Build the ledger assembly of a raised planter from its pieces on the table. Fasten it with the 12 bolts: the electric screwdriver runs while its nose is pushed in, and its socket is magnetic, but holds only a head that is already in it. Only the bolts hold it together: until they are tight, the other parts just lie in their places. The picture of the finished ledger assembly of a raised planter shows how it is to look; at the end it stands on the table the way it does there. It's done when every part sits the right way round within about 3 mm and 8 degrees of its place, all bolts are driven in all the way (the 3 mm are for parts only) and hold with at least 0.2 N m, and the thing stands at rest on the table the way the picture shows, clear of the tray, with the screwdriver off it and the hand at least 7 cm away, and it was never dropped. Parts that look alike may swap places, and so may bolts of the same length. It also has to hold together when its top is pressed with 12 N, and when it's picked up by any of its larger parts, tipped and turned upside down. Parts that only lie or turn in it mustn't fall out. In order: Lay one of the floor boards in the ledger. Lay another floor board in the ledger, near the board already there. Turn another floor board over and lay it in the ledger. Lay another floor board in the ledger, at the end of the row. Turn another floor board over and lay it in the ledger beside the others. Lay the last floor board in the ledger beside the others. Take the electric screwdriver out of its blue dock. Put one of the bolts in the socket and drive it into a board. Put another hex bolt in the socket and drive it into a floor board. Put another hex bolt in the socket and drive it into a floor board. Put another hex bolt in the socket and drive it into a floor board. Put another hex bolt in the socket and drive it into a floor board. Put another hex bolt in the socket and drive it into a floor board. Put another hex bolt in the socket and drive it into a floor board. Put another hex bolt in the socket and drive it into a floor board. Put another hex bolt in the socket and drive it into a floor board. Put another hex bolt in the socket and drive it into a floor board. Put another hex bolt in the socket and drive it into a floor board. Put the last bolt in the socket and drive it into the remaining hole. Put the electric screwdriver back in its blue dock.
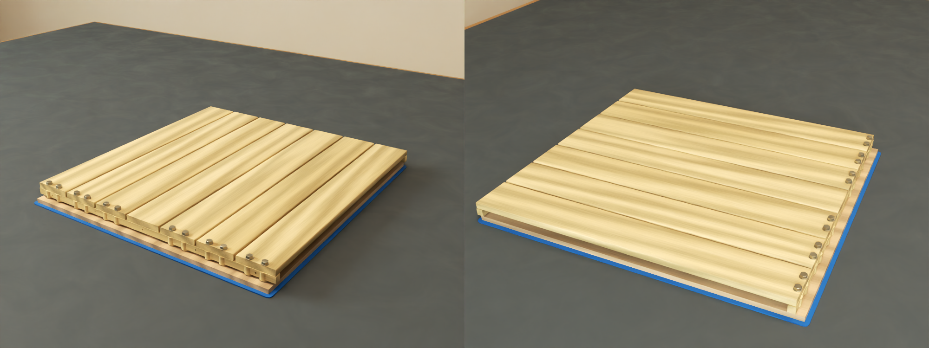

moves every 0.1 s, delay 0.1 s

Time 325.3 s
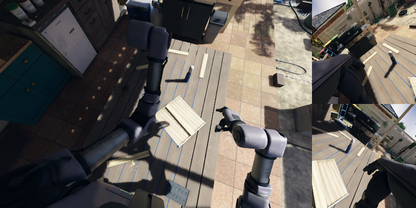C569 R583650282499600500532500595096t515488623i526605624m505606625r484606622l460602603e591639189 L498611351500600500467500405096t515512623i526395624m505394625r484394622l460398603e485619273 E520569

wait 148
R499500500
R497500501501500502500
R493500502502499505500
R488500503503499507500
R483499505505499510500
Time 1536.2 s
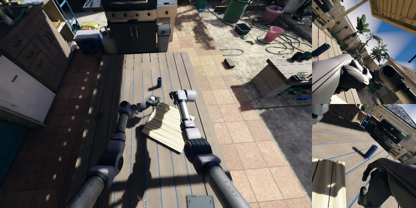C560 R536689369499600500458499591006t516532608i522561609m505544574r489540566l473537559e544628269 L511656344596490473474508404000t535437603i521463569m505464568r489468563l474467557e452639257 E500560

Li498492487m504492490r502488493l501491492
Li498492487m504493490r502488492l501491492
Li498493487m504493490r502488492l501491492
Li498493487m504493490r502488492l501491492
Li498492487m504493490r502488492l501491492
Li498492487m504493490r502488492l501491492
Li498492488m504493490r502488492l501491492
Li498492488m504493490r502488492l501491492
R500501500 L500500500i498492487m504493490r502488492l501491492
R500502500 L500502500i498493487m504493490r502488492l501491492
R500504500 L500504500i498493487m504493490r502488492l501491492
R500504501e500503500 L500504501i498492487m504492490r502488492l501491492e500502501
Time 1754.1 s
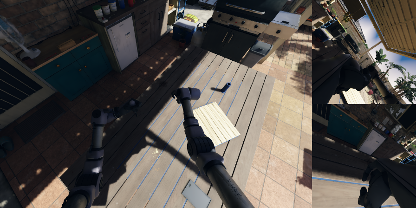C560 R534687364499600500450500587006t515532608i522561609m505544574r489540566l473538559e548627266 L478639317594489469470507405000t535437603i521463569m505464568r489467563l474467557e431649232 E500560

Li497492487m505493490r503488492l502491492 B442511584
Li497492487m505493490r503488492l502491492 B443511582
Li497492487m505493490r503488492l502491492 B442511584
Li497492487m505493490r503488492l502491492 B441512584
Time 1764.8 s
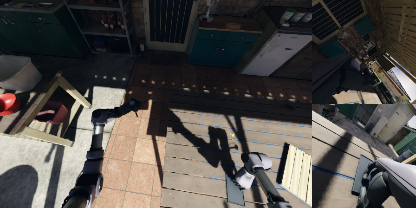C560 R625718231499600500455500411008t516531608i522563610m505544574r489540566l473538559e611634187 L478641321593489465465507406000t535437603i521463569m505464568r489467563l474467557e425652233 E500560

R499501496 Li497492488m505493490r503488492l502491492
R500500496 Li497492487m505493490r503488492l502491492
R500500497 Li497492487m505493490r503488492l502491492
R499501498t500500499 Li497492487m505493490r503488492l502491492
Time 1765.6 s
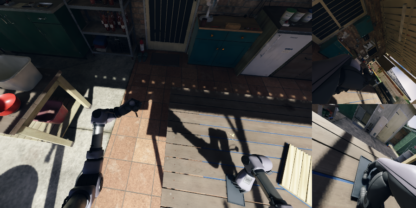C560 R624718228499600500455499411008t516530608i522563610m505544574r489540566l473538559e612632185 L478641321593489465465507406000t535437603i521463569m505464568r489467563l474467557e425652233 E500560

Li497492487m505493490r503489492l502491492
R500500500 Li497492487m505493490r503488492l502491492
Li497492488m505493490r503488492l502491492
Li497492488m505493490r503488492l502491492
R500497500 Li497492487m505493490r503488492l502491492
R500494501 Li497492487m505493490r503488492l502491492
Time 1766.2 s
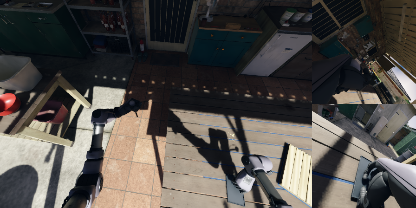C560 R624718228499600500455499411008t516530608i522563610m505544574r489540566l473538559e613632185 L478641321593489465465507406000t535437603i521463569m505464568r489467563l474467557e425652233 E500560

R501495502501504500500 Li497492487m505493490r503488492l502491492
R501497503501510500500t500501500i500499500 Li497492488m505493490r503488492l502491492
R501498503500515501500 Li497492488m505493490r503488492l502491492
R501498502500516501500 Li497492487m505493490r503488492l502491493
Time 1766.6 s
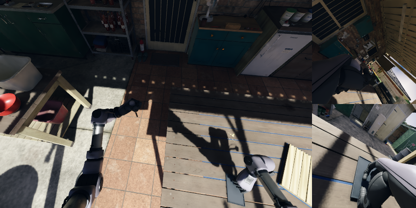C560 R624716229500600501449500414008t516530608i522563609m505544574r489540566l473538559e615629185 L478641321593489465465507406000t535437603i521463569m505464568r489467563l474467557e425652233 E500560

R500499503500516500500 Li497492487m505493490r503488492l502491493
R500500502500517500500 Li497492487m505493490r503488492l502491492
R500500502500517500500 Li497492487m505493490r503489492l502491492
R501499502500517500500 Li497492487m505493490r503489492l502491492
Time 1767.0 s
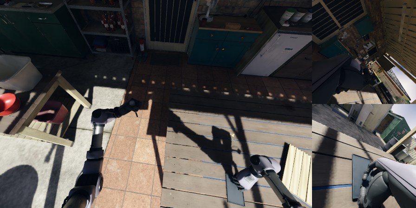C560 R624716230499600500429500430007t516531608i522562609m505544574r489540566l473538559e619625186 L478641321593489465465507406000t535437603i521463569m505464568r489467563l474467557e425652233 E500560

R500500503501517501500t500501499i500498499 Li497492488m505493490r503488492l502491492
R501500502501516501500t500504498i500496498m500500498r500500498l500500498 Li497492488m505493490r503488492l502491492
R501500502500516500500t500505498i499495498m500500497r500500497 Li497492488m505493490r503488492l502491492
R501499503500515500500t500500501i500501501m500500501r500500501l500500501 Li497492487m505493490r503488492l502491492
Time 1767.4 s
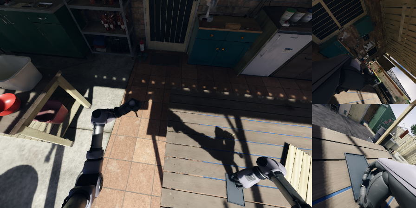C560 R625716231499600500412500453004t516533607i522559608m505544573r489540565l473538559e623619185 L478641321593489465465507406000t535437603i521463569m505464568r489467563l474467557e425652233 E500560

R500500502500510500500m500500502r500500502 Li497492487m505493490r503488492l502491492
Li497492487m505493490r503488492l502491492
Li497492488m505493490r503488492l502491492
Li497492488m505493490r503488492l502491492
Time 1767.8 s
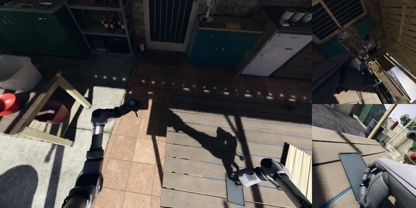C560 R625716231500600500407500464005t516532608i522561609m505544574r489540566l473538560e624618185 L478641321593489465465507406000t535437603i521463569m505464568r489467563l474467557e425652233 E500560

Li497492487m505493490r503488492l502491492
Li497492487m505493490r503488492l502491492
Li497492487m505493490r503488492l502491493
Li497492488m505493490r503488492l502491493
Li497492488m505493490r503488492l502491492
Li497492487m505493490r503489492l502491492
Li497492487m505493490r503489492l502491492
Li497492487m505493490r503488492l502491492
Li497492488m505493490r503488492l502491492
Li497492488m505493490r503488492l502491492
Li497492487m505493490r503488492l502491492
Li497492487m505493490r503488492l502491492
R499501500 Li497492487m505493490r503488492l502491492
R496502501500501500500 Li497492488m505493490r503488492l502491492
R494502501 Li497492488m505493490r503488492l502491492
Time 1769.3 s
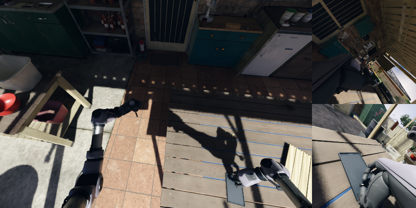C560 R625716231500600500407500464006t516532608i522561610m505544574r489540566l473538560e624618185 L478641321593489465465507406000t535437603i521463569m505464568r489467563l474467557e425652233 E500560

Li497492487m505493490r503488492l502491493
Li497492487m505493490r503488492l502491493
Li497492487m505493490r503488492l502491492
Li497492487m505493490r503488492l502491492
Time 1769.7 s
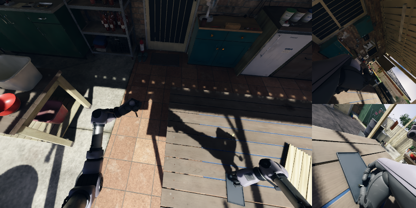C560 R623717231500600500406500465006t516532608i522561610m505544574r489540566l473538560e623619185 L478641321593489465465507406000t535437603i521463569m505464568r489467563l474467557e425652233 E500560

R500501500 Li497492487m505493490r503488492l502491492
R500502500 Li497492488m505493490r503488492l502491492
R500504500 Li497492488m505493490r503488492l502491492
R500505500 Li497492487m505493490r503488492l502491492
R500505500 Li497492487m505493490r503488492l502491492
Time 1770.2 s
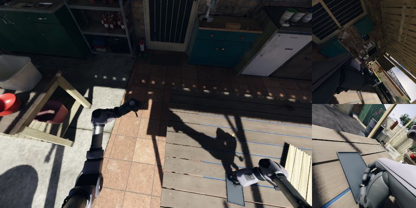C560 R623718231499600500406500465006t516532608i522561610m505544574r489540566l473538560e622620185 L478641321593489465465507406000t535437603i521463569m505464568r489467563l474467557e425652233 E500560

R500505501 Li497492487m505493490r503488492l502491492
R499504501 Li497492488m505493490r503488492l502491492
R500500500 Li497492488m505493490r503488492l502491492
Rt499499501 Li497492487m505493490r503488492l502491492
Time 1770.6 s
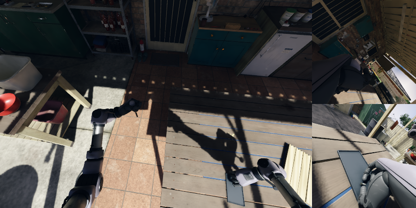C560 R624719232500600500406500465005t516533608i522561609m505544574r489540566l473538560e621622185 L478641321593489465465507406000t535437603i521463569m505464568r489467563l474467557e425652233 E500560

R499500500t499499501 Li497492487m505493490r503488492l502491492
Li497492487m505493490r503488492l502491493
Li497492488m505493490r503488492l502491493
Li497492488m505493490r503488492l502491492
Rt499501500i500499500 Li497492487m505493490r503489491l502491492
R500501501t500502499l500500499 Li497492487m505493490r503489491l502491492
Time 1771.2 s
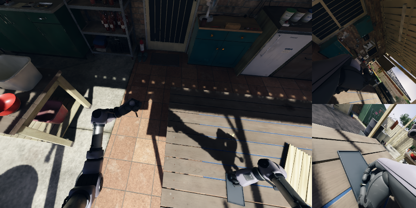C560 R624719231500600500406500465006t516532609i522561610m505544574r489540566l473538560e621621185 L478641321593489465465507406000t535437603i521463569m505464568r489467563l474467557e425652233 E500560

Rt500504498i500496498m500500498r500500498l500500498 Li497492487m505493490r503488492l502491492
Rt501506498i500495498m500500497r500500497l500500497 Li497492488m505493490r503488492l502491492
R499501500m500500497 Li497492488m505493490r503488492l502491493
R500501500t500504499i500497499m500500497r500500497l500500498 Li497492488m505493490r503488492l502491493
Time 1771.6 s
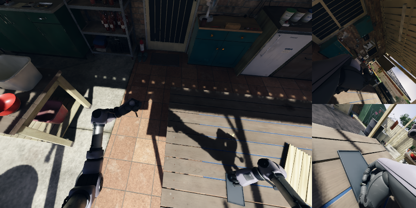C560 R623719232499600500406500465000t516536607i522557608m505544572r489540564l473538558e621622185 L478641321593489465465507406000t535437603i521463569m505464568r489468563l474467557e425652233 E500560

R500501500t500501500i500499500m500500497r500500497l500500498 Li497492487m505493490r503488492l502491493
R500501500t500502500i500498500m500500497l500500498 Li497492487m505493490r503488492l502491492
R500502500t500501500m500500497r500500497l500500498 Li497492487m505493490r503488492l502491492
Rt500503500i500497500m500500497l500500498 Li497492488m505493490r503488492l502491492
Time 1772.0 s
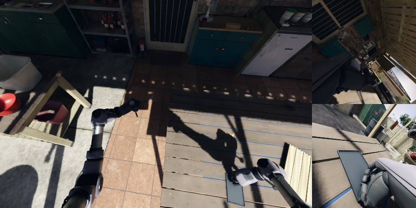C560 R623719232499600500406500465000t516539606i522555608m505544569r489540561l473538556e621622185 L478641321593489465465507406000t535437603i521463569m505464568r489467563l474467557e425652233 E500560

Ri500497499m500500497r500501497l500501498 Li497492488m505493490r503488492l502491492
Rt500503499m500500497r500501497l500501498 Li497492487m505493490r503488492l502491492
Rt500503499i500497499m500500497l500501498 Li497492487m505493490r503488492l502491492
Rm500501498r500501498l500501498 Li497492487m505493490r503488492l502491492
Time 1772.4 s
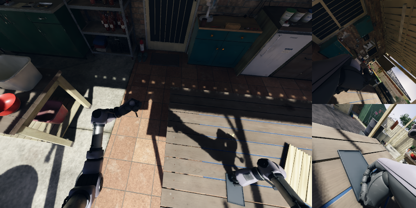C560 R624719232500600500406500465000t516540606i521553608m505544565r488541558l473538553e621622185 L478641321593489465465507406000t535437603i521463569m505464568r489467563l474467557e425652233 E500560

Rm500501498 Li497492488m505493490r503488492l502491492
Rr500502499l500501499 Li497492488m505493490r503488492l502491492
Li497492488m505493490r503488492l502491492
Li497492487m505493490r503488492l502491493
Li497492487m505493490r503488492l502491493
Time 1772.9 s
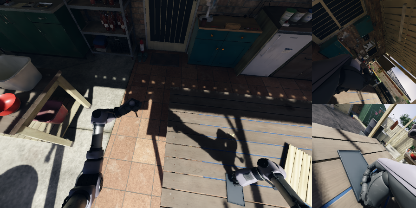C560 R624719232499600500406500465000t516541606i521553608m505545563r488543556l472540551e621622185 L478641321593489465465507406000t535437603i521463569m505464568r489467563l474467557e425652233 E500560

Li497492487m505493490r503488492l502491493
R500500500 Li497492488m505493490r503488492l502491492
R499496500 Li497492488m505493490r503488492l502491492
R499492501t501502500 Li497492487m505493490r503488492l502491492
R500489501i500498499m500500501r500499501l500500501 Li497492487m505493490r503488492l502491492
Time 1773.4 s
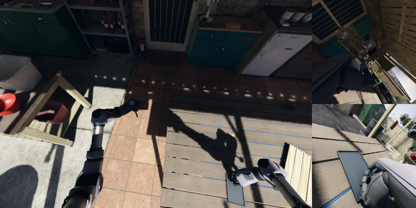C560 R623718232500600500406500465000t516541606i521553608m505545563r488543556l472540551e622621185 L478641321593489465465507406000t535437603i521463569m505464568r489467563l474467557e425652233 E500560

R500491500m500500502r500499502 Li497492487m505493490r503488492l502491492
Rm500499503r500499503l500499502 Li497492488m505493490r503488492l502491492
Rr500499502 Li497492488m505493490r503488492l502491492
R500500500 Li497492488m505493490r503488492l502491492
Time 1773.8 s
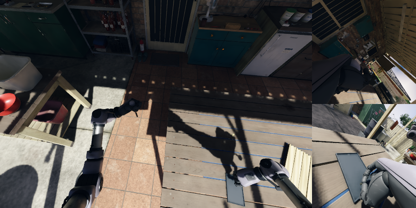C560 R623715232500600500406500465000t516541607i521553608m505544565r488542558l472539553e624617185 L478641321593489465465507406000t535437603i521463569m505464568r489467563l474467557e425652233 E500560

Rm500500501 Li497492487m505493490r503488492l502491492
Li497492487m505493490r503488492l502491492
Li497492487m505493490r503488492l502491492
Li497492488m505493490r503488492l502491492
Li497492488m505493490r503488492l502491493
Ri500497499 Li497492488m505493490r503488492l502491493
Li497492487m505493490r503488492l502491492
Rr500500501 Li497492487m505493490r503488492l502491492
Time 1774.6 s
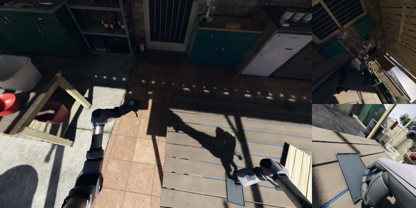C560 R623715232500600500406500465000t516541607i521552609m505544566r488542558l473539553e624617185 L478641321593489465465507406000t535437603i521463569m505464568r489467563l474467557e425652233 E500560

Rt501503499 Li497492487m505493490r503488492l502491492
Li497492488m505493490r503488492l502491492
Li497492488m505493490r503488492l502491492
Ri500497498 Li497492487m505493490r503488492l502491492
Li497492487m505493490r503488492l502491492
Li497492487m505493490r503488492l502491492
Li497492488m505493490r503488492l502491493
Li497492488m505493490r503488492l502491493
Rt501503499 Li497492488m505493490r503488492l502491492
Li497492487m505493490r503488492l502491492
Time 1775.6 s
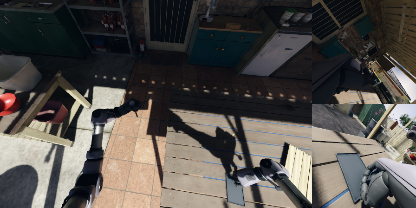C560 R623715232500600500406500465000t516541607i521552609m505544566r488542559l473539553e624617185 L478641321593489465465507406000t535437603i521463569m505464568r489467563l474467557e425652233 E500560

Li497492487m505493490r503488492l502491492
Li497492487m505493490r503488492l502491492
Li497492488m505493490r503488492l502491492
Li497492488m505493490r503488492l502491492
Li497492487m505493490r503488492l502491492
Li497492487m505493490r503488492l502491492
Li497492487m505493490r503488492l502491492
Li497492488m505493490r503488492l502491493
Li497492488m505493490r503488492l502491493
Li497492488m505493490r503488492l502491493
Li497492487m505493490r503488492l502491492
Li497492487m505493490r503488492l502491492
Li497492487m505493490r503488492l502491492
Li497492488m505493490r503488492l502491492
Li497492488m505493490r503488492l502491492
Li497492487m505493490r503488492l502491492
Li497492487m505493490r503488492l502491492
Li497492487m505493490r503488492l502491492
Ri500496498 Li497492488m505493490r503488492l502491492
Li497492488m505493490r503488492l502491492
Li497492487m505493490r503488492l502491492
Li497492487m505493490r503488492l502491492
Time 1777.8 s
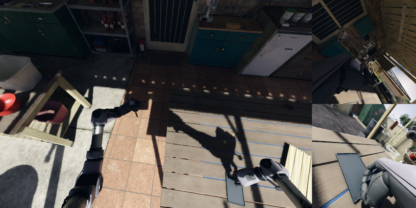C560 R623715232500600500406500465000t516541607i521552609m505544566r488542559l473539553e624617185 L478641321593489465465507406000t535437603i521463569m505464568r489467563l474467557e425652233 E500560

Li497492487m505493490r503488492l502491493
Li497492488m505493490r503488492l502491493
Li497492488m505493490r503488492l502491493
Li497492487m505493490r503488492l502491492
Rt502503499 Li497492487m505493490r503489492l502491492
Li497492487m505493490r503489492l502491492
Li497492488m505493490r503488492l502491492
Li497492488m505493490r503488492l502491492
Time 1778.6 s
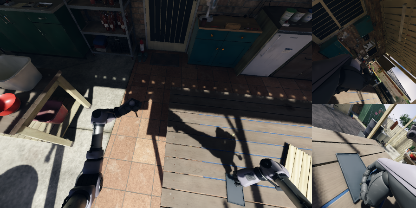C560 R623715232500600500406500465000t516541608i521552609m505544566r488542559l473539553e624617185 L478641321593489465465507406000t535437603i521463569m505464568r489468563l474467557e425652233 E500560

Li497492488m505493490r503488492l502491492
Li497492487m505493490r503488492l502491492
Li497492487m505493490r503488492l502491492
Li497492487m505493490r503488492l502491492
Li497492488m505493490r503488492l502491493
Li497492488m505493490r503488492l502491493
Li497492488m505493490r503488492l502491493
Ri500496497 Li497492487m505493490r503488492l502491492
Li497492487m505493490r503488492l502491492
Li497492487m505493490r503488492l502491492
R499490501500501500500 L504492504499501500500i497492488m505493490r503488492l502491492
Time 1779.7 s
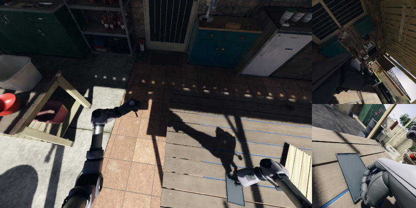C560 R623715232500600500406500465000t516541608i521552609m505544566r488542559l473539553e624617185 L478641321593489465465507406000t535437603i521463569m505464568r489467563l474467557e425652233 E500560

R498476501 L509479509496504500500i497492488m505493490r503488492l502491492
R493467508496503500500 L515468514494506500500i497492488m505493490r503488492l502491492
R482467516491507501500 L517462517493507500500i497492487m505493490r503488492l502491492
R472475521487510501500 L518458519492507499500i497492487m505493490r503488492l502491492
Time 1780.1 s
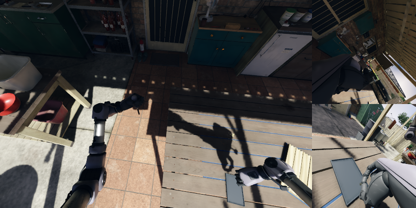C560 R621705234500600496405498469000t516541608i521552609m505544566r488542559l473539553e630606187 L483631325590485460459500409000t535437603i521463569m505464568r489467563l474467557e428650238 E500560

R469486523486510501500 L518459519492507499500i497492487m505493490r503488492l502491492
R468491522486511501500 L519459518492507500500i497492488m505493490r503488492l502491492
R470493521486511501500 L518460517493507500500i497492488m505493490r503488492l502491493
R470493522485511501500 L520459517493507499500i497492488m505493490r503488492l502491493
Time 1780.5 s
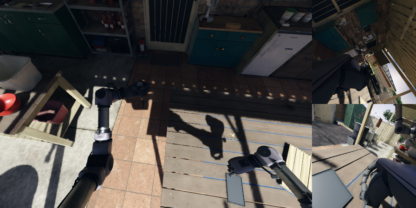C560 R606697243495596473401492487000t516541608i521552609m505544566r488542559l473539553e624619191 L492611333584477451448489415000t535437603i521463569m505464568r489467563l474467557e437640255 E500560

R468493523485511500500 L519459518492507499500i497492487m505493490r503488492l502491493
R468493523486511500500 L517462517493507500500i497492487m505493490r503488492l502491492
R470494522486511501500 L514467514494506500500i497492487m505493490r503488492l502491492
R471494521486511501500 L510478509496503500500i497492488m505493490r503488492l502491492
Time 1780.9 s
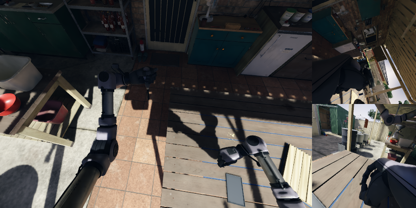C560 R594694252489589456401490504000t516541608i521552609m505544566r488542559l473539553e615631198 L499596339579471446440482422000t535437603i521463569m505464568r489467563l474467557e442631265 E500560

R470493522486511500500 L505490504i497492488m505493490r503488492l502491492
R471493521486510500500 Li497492487m505493490r503488492l502491492
R470494521485511501500 Li497492487m505493490r503488492l502491492
R471494523485511501500 Li497492487m505493490r503488492l502491492
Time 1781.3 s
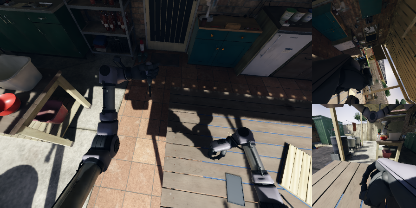C560 R580691261480577440403492522000t516541608i521552609m505544566r488542559l473539553e604641208 L501592341578469445439480424000t535437603i521463569m505464568r489467563l474467557e444627269 E500560

R472494523486511500500 Li497492488m505493490r503488492l502491492
R471494523486511500500 Li497492488m505493490r503488492l502491492
R471494521486511501500 Li497492488m505493490r503488492l502491492
R470494521486511501500 Li497492487m505493490r503488492l502491492
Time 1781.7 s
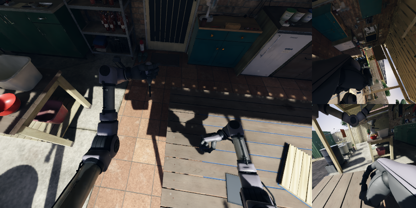C560 R567688270468562428408498539000t516541608i521552609m505544566r488542559l473539553e594646218 L501592341578469446439480424000t535437603i521463569m505464568r489467563l474467557e444627269 E500560

R471494522486511500500 Li497492487m505493490r503488492l502491492
R470494522486511500500 Li497492487m505493490r503488492l502491492
R470493522486511501500 Li497492488m505493490r503488492l502491492
R471493521487511501500 Li497492488m505493490r503488492l502491492
